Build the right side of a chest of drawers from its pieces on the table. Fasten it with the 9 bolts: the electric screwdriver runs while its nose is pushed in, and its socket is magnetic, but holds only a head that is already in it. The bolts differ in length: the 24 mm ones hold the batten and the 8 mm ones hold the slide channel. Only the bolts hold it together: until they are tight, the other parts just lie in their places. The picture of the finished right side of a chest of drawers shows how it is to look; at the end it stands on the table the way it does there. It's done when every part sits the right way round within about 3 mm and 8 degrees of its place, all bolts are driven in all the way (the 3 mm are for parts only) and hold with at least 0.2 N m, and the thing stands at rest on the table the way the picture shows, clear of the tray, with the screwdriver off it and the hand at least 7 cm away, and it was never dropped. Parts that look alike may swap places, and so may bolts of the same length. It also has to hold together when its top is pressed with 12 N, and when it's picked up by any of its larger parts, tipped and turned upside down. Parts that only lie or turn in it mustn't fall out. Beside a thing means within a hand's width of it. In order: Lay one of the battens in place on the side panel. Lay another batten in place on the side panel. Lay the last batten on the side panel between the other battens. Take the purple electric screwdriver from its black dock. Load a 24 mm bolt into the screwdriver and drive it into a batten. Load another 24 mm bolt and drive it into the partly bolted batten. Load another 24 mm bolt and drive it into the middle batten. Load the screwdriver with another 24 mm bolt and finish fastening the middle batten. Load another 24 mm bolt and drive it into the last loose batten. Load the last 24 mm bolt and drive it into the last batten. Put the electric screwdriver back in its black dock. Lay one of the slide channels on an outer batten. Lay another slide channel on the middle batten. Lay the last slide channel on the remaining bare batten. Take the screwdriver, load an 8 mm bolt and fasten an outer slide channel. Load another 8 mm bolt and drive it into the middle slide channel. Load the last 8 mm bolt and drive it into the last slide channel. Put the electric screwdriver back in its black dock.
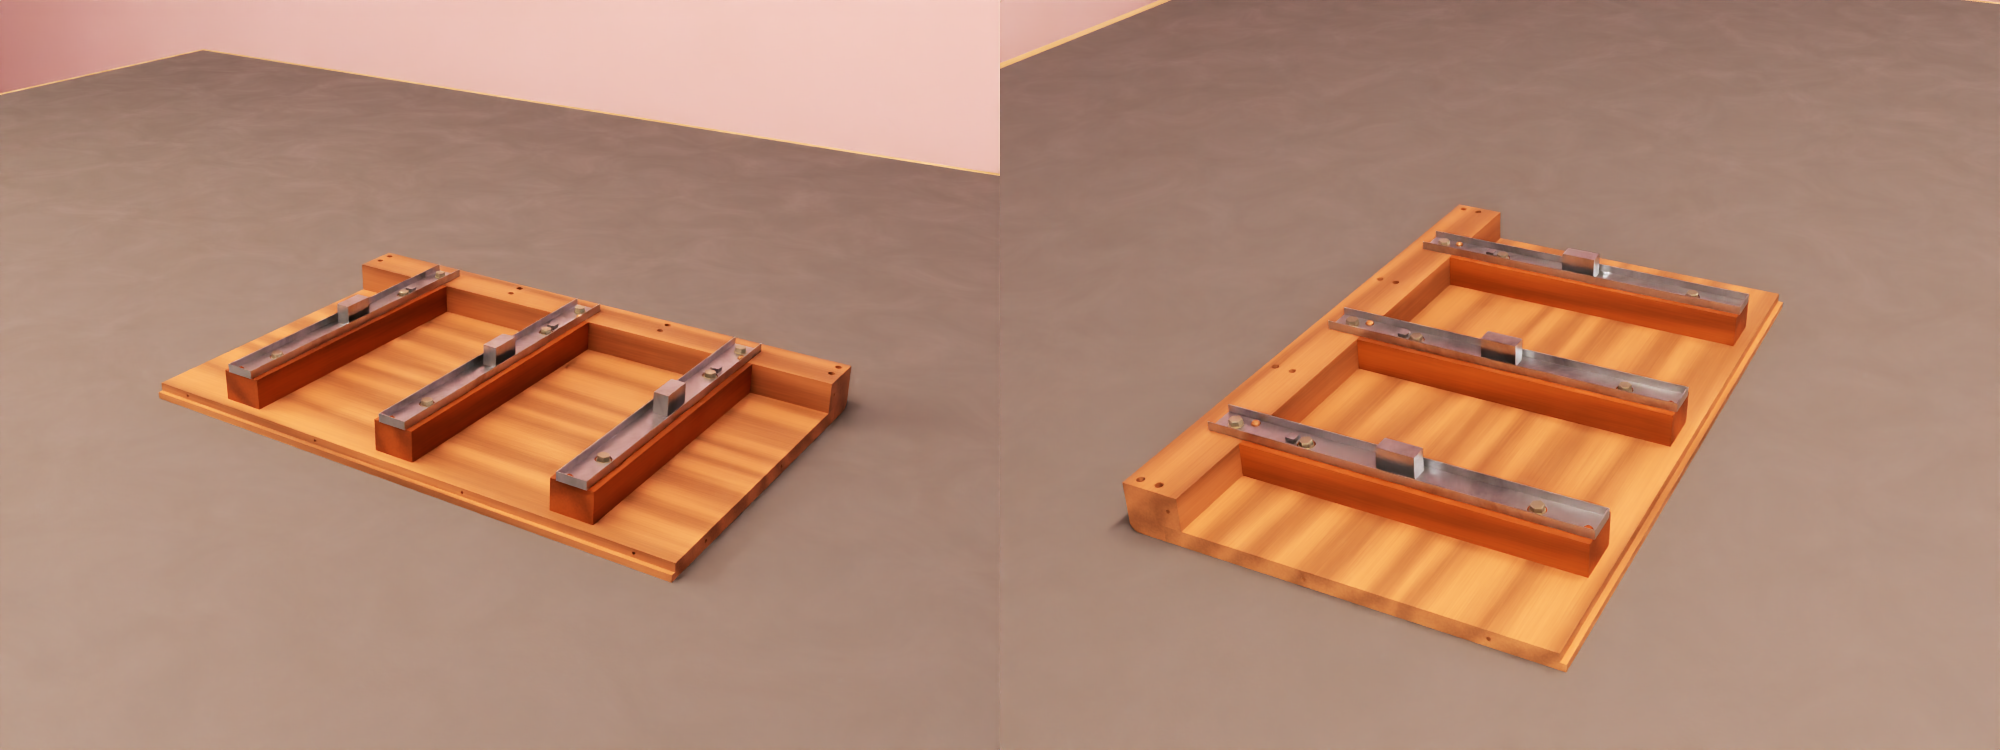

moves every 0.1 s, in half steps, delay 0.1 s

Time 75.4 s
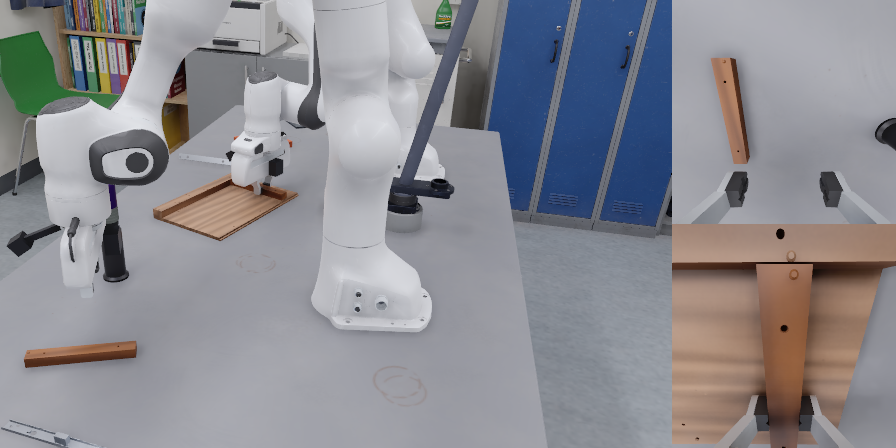C526 R460659613500600499551501586022e502513653 L406638464500600500479500598061e480503488

hold
R501506502
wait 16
R501506502502500501515
R501506502502500501514
hold
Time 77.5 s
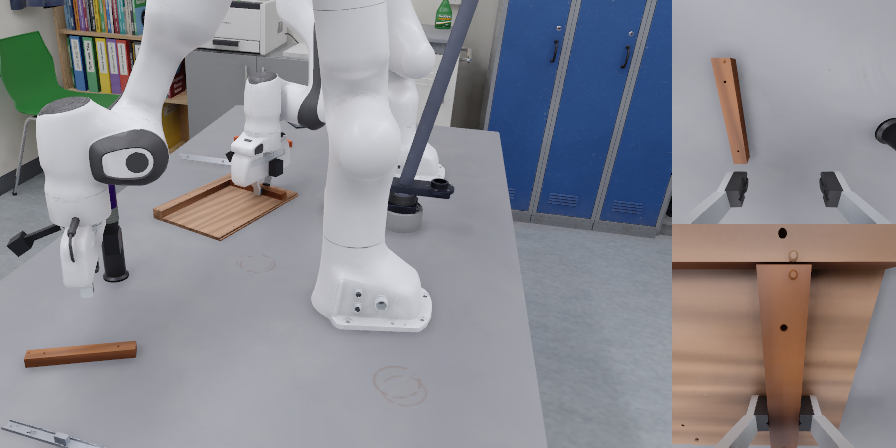C526 R460659613499600499551501586022e502513653 L406638464500600500479500598061e480503488

R500504500500500500500
hold
R500494500
R500486500
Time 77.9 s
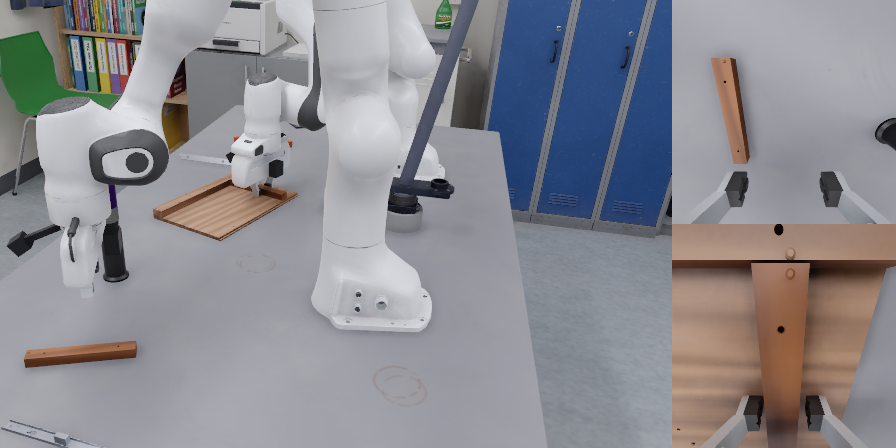C526 R460660613500600500551500586036e501514653 L406638464500600500479500598061e480503488

R499472502
R499462504
R494452507500506500500
R489450516500514500509
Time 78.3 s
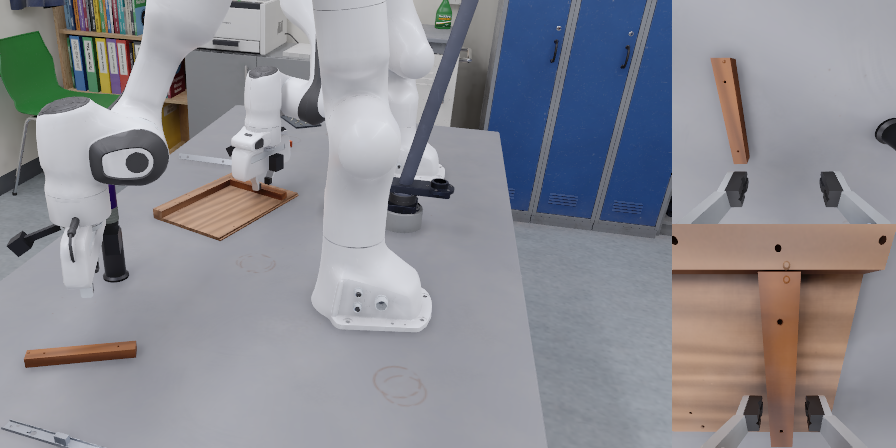C526 R460654613499600500551501586036e505510655 L406639464500600500479500598061e480503488

R478452527500524500500
R469458537501534498500
R461464549501548498500
R456470560500558500500
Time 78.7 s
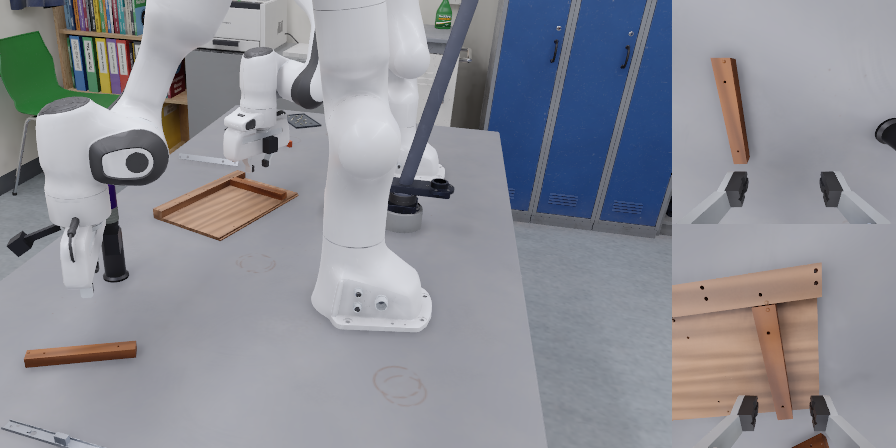C526 R455643620500600500568500573045e515504660 L406639464500600500479500598061e480503488

R451476569500562500500
R451480569500564500500
R450480573500566500500
R451478576500566500500
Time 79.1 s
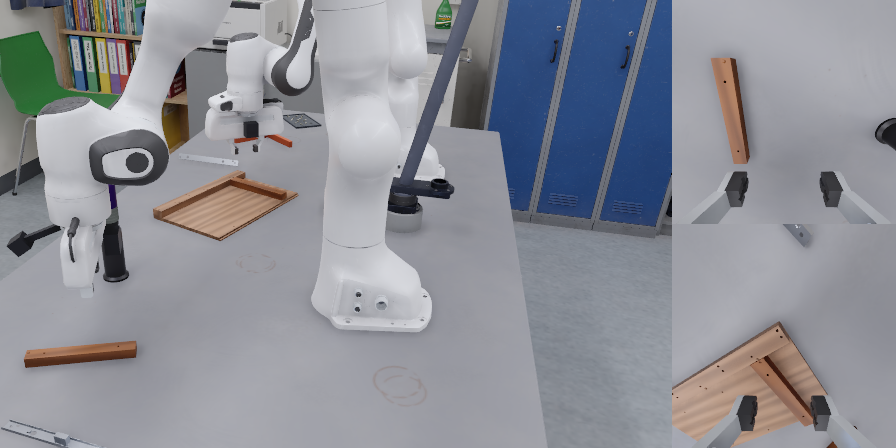C526 R446639632500600500592500540045e517503663 L406639464500600500479500598061e480503488

R453478576500566500500
R457480571500566500500
R459480570502566501500
R459478571502564501500
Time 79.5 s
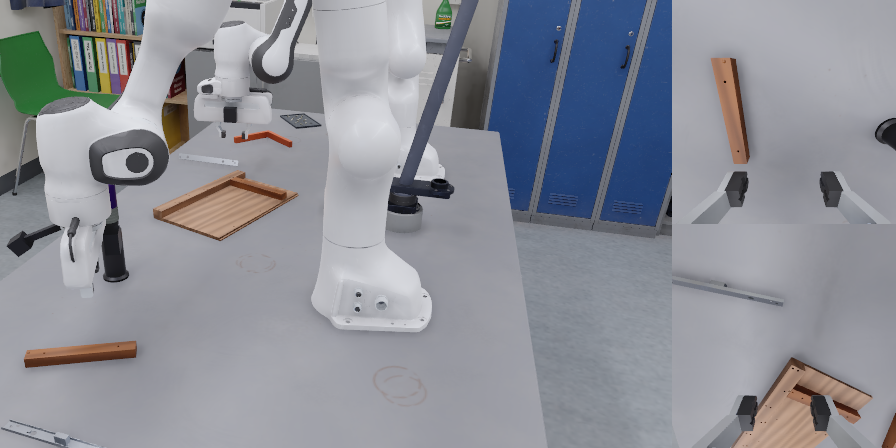C526 R435634650500600499599500485045e517503667 L406639464500600500479500598061e480503488

R460476574500564500500
R464478575500564500500
R466478576500564500500
R467480574500560500500
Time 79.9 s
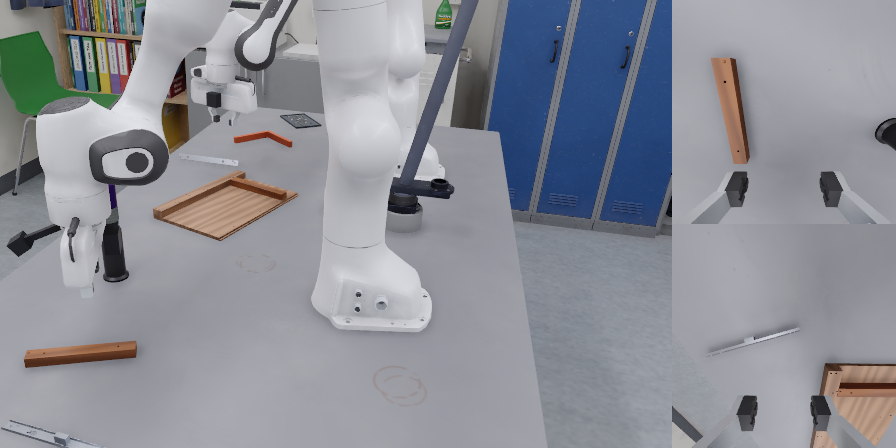C526 R428630663500600500584500445045e516503670 L406638464500600500479500598061e480503488

R470482562502552501500
R476484549502542501500
R482488534500530500500
R489494524500520500500
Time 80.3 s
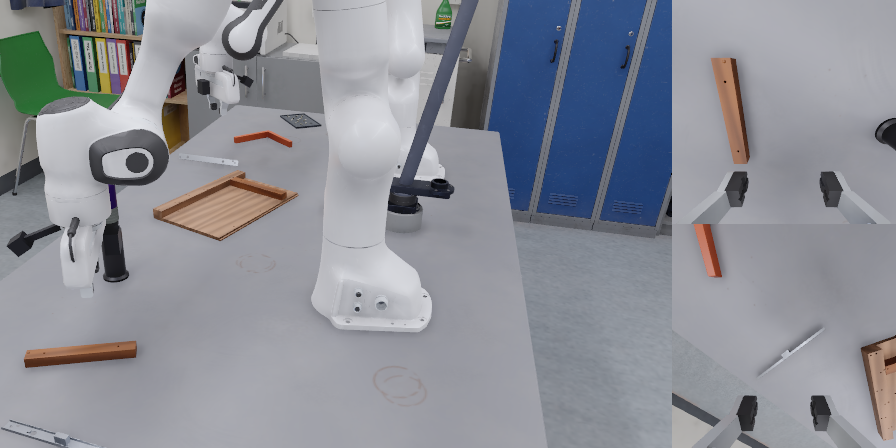C526 R422626677500600500556500417045e515504672 L406638464500600500479500598061e480503488

R495498509
hold
R500500500
R500500500500500500500
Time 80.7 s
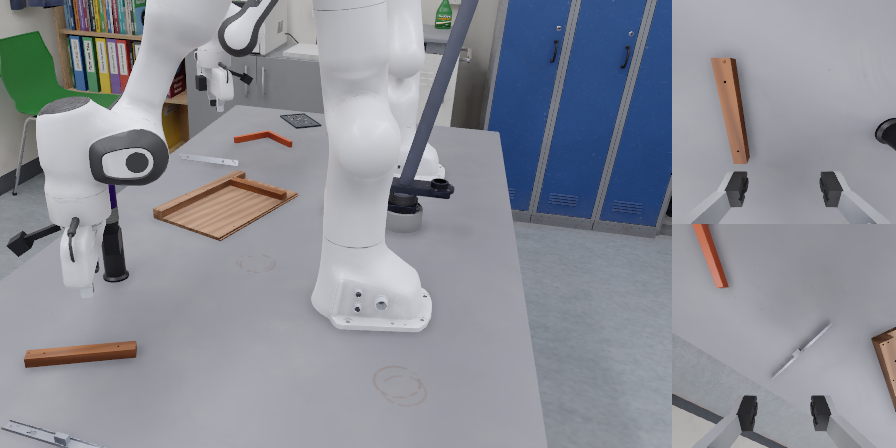C526 R420625680500600500548500412045e514504673 L406639464500600500479500598061e480503488

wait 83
R501500498500500500515
R507500491500504500500
R515502484500510500500
R525506470500516500500
R537510458500522500500
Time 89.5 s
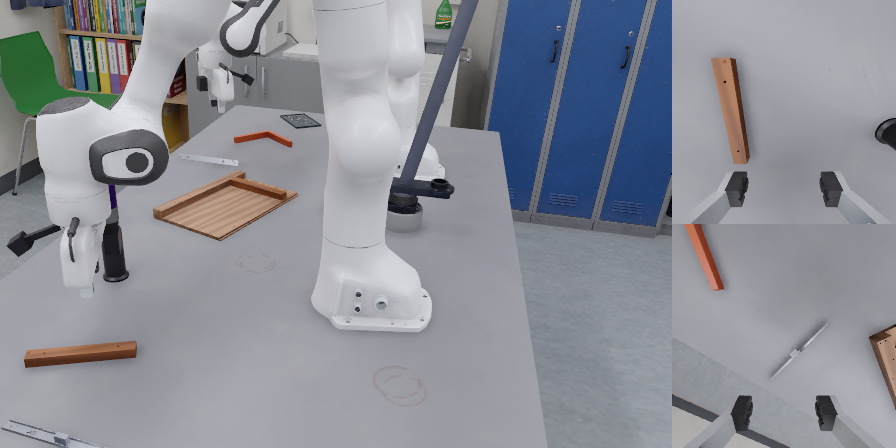C526 R422625678500600500545500411059e515503673 L406639464500600500479500598061e480503488

R551514444500530500500
R562518435500536500500
R570516429500540500500
R574516423501542498500
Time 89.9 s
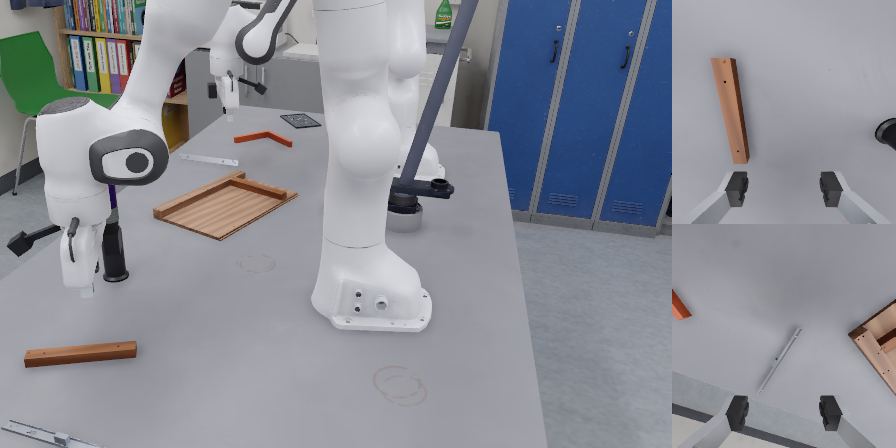C526 R432628667500600500524500403060e521501670 L406639464500600500479500598061e480503488

R572516421501542498500
R569516424500540500500
R567516425498540499500
R568516424498542499500
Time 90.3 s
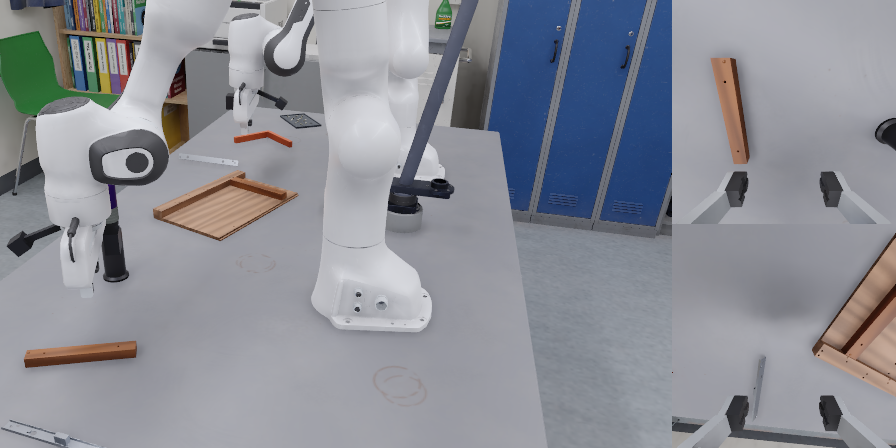C526 R447631651500600501493501400060e528499666 L406639464500600500479500598061e480503488

R567514425498540499500
R564512429498538499500
R554512441499532498500
R545514452501524498500
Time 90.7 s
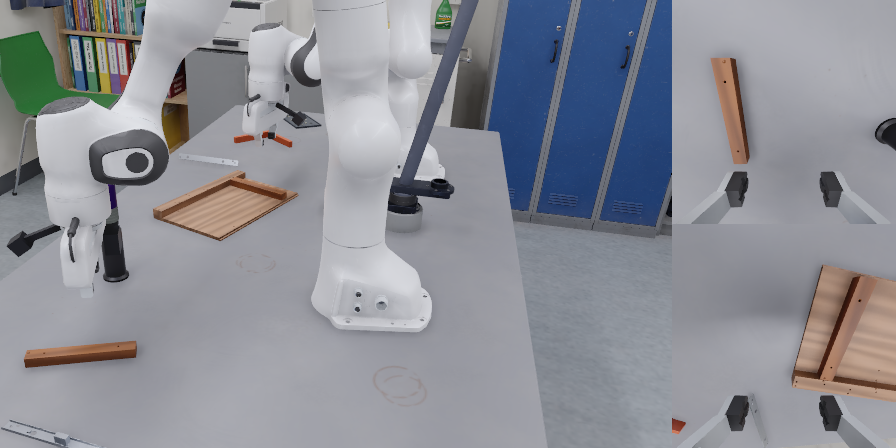C526 R461634635499600500463500407060e533498663 L406639464500600500479500598061e480503488

R531510465500518500500
R521504479498512499500
R509500490
hold
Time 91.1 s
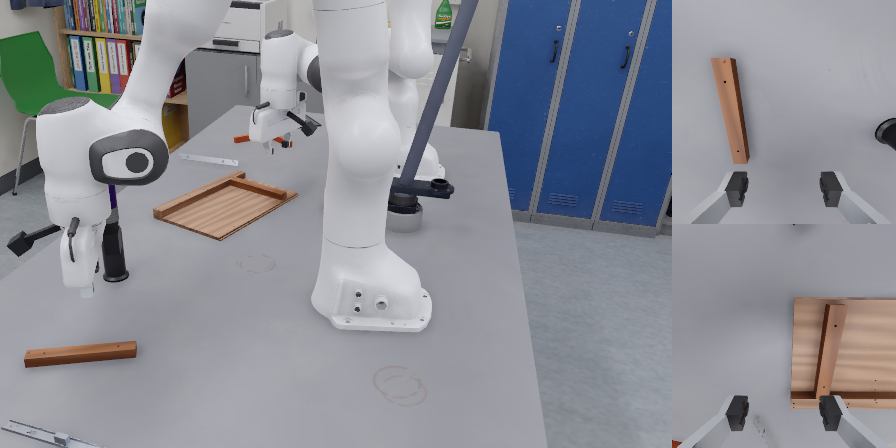C526 R468636627500600500449500414060e534498661 L406639464500600500479500598061e480503488

hold
hold
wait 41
R500500500500500500484
R497504497
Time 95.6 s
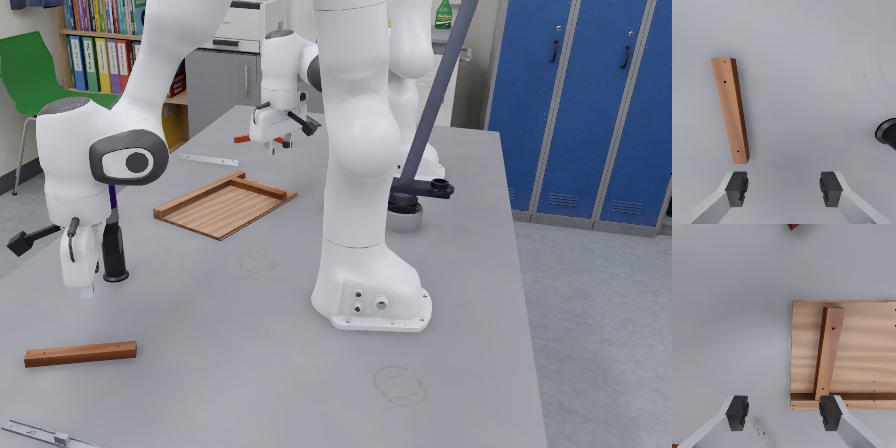C526 R469636627500600500449500414060e534498661 L406639464500600500479500598061e480503488

R490508491
R481516480
R471526471
R465538463498500501500
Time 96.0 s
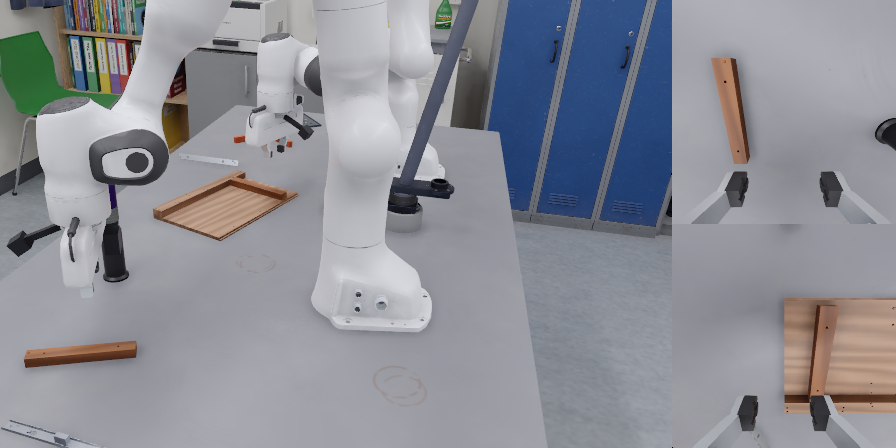C526 R466639624500600500449500414044e530499660 L406638464500600500479500598061e480503488

R462546460
R468550466498500501500
R476550474
R486546484497500503500
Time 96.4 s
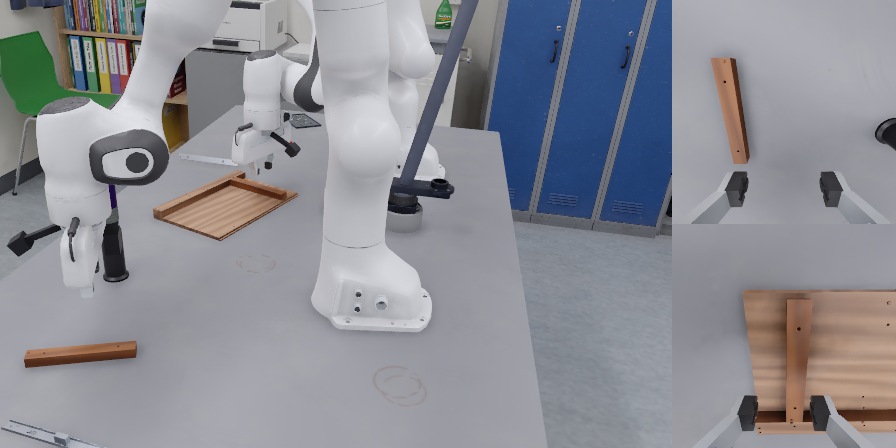C526 R458648616500600499449499414044e514505656 L406638464500600500479500598061e480503488

R494540490
R500530494499500502500
R501522498
R500516500
